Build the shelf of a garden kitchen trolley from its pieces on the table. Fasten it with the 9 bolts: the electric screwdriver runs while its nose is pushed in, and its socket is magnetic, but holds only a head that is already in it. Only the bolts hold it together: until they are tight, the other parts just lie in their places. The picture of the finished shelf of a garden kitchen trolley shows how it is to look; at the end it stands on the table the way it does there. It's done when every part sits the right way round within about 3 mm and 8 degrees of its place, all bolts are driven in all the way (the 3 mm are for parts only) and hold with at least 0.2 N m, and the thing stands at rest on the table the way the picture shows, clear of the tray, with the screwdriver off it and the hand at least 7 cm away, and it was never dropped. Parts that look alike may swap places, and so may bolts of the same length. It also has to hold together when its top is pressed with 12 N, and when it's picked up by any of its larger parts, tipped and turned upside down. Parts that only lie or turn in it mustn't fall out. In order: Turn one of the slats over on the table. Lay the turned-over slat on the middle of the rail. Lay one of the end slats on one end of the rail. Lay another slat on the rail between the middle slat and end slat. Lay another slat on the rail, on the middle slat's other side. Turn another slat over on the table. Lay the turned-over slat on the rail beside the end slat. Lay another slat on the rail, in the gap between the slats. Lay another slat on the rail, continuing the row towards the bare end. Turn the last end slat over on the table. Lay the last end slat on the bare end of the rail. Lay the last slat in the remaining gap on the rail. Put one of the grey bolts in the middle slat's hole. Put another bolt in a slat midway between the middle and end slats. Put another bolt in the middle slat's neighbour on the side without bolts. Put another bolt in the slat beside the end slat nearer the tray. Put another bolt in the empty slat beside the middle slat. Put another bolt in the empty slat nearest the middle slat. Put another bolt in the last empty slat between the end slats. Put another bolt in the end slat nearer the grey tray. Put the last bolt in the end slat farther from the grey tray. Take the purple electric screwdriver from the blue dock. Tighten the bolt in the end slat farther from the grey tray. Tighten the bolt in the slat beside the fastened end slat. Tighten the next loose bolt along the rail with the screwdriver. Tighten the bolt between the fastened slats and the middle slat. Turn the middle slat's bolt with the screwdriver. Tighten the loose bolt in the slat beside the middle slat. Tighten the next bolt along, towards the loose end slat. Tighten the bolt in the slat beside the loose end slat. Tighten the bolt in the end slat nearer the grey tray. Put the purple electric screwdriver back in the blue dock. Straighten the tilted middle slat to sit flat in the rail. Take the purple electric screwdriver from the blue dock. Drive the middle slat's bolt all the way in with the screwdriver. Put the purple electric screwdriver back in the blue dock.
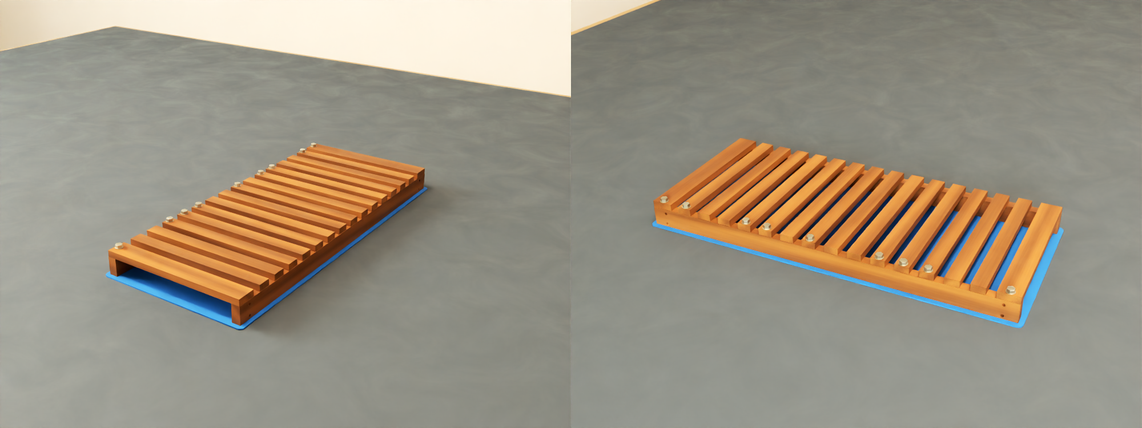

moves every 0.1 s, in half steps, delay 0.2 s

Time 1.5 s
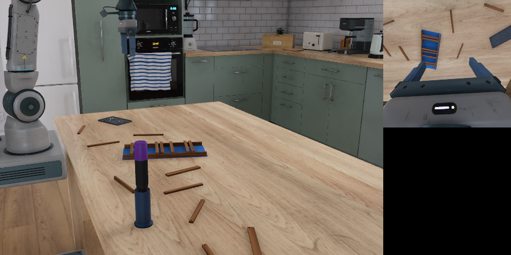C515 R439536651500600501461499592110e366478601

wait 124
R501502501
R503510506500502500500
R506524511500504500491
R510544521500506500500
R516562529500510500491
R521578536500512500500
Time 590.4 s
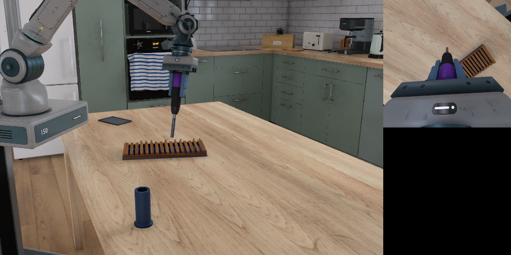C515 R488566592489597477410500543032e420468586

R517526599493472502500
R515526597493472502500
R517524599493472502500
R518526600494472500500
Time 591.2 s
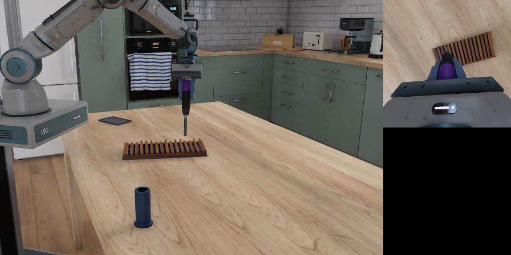C515 R495578635498593464400499504032e433483610

R512528583496480499500
R510528562496484499500
R507522537
R503514517500496500500
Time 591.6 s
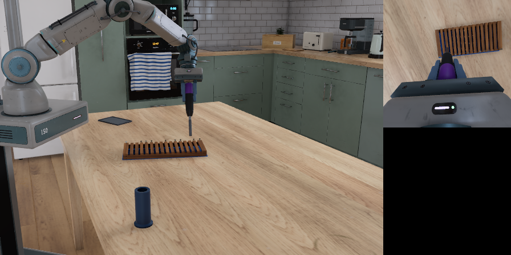C515 R497584652503592461401499489032e436493623

R502506504
hold
R499498499
R499496499499500499500
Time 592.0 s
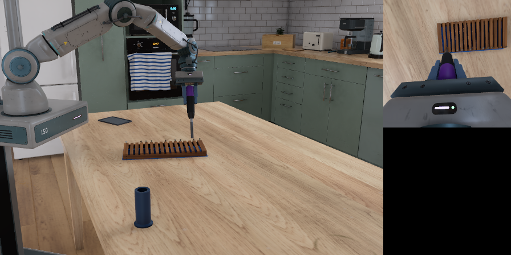C515 R498586655504592461401499488032e437495624

hold
hold
hold
R500498500
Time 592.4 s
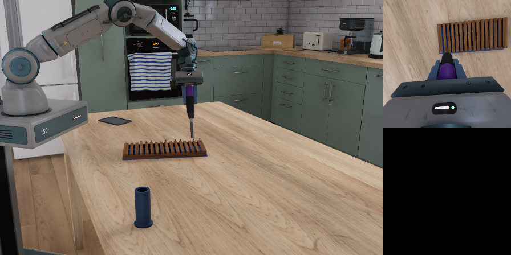C515 R498586654505592460401500488032e436495625

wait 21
R503498503
R510498510
R517498517
R523500522501500501500
R526500522
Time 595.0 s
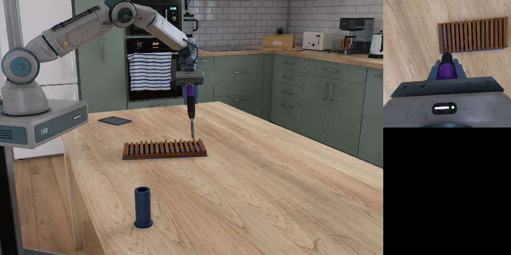C515 R499586656504592460401499488032e437498626

R526500519
R519500512
R509504505
R503504500
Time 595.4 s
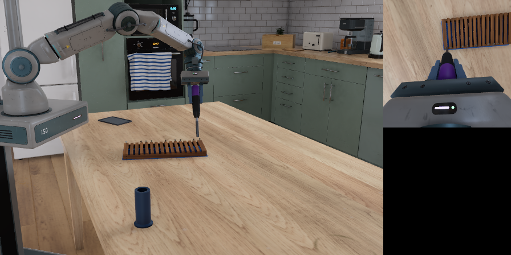C515 R505587660504592461401499488032e439505630

R500506497
R498504496
R498502496
R500500494
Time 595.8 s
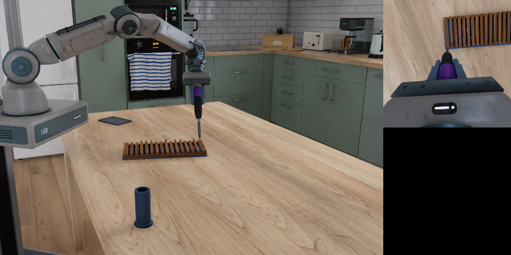C515 R505588660504592461401499488032e440506630

R501500493
R501500493
R501500493
R501498487504500501500
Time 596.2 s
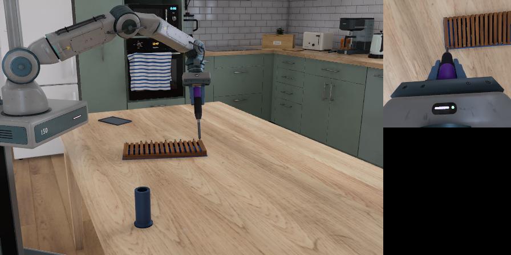C515 R505588660504592461401499487032e440505629

R502492472518500504500e508470442
R503488459534500505500
R506490453540500505500
R506492456538500506500
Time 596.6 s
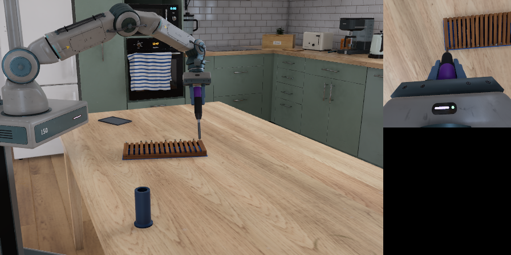C515 R506587656503595469401499487032e441499619

R506496459536500506500
R506500464531500505500
hold
R500502497506500500500
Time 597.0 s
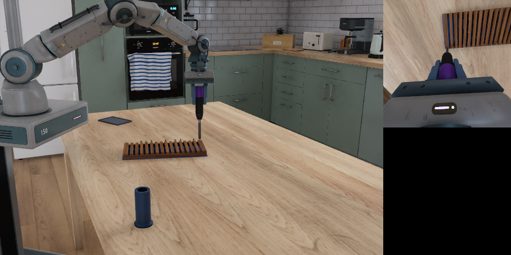C515 R507585646499600496401499487032e441494600

hold
R499502501
hold
R500502500
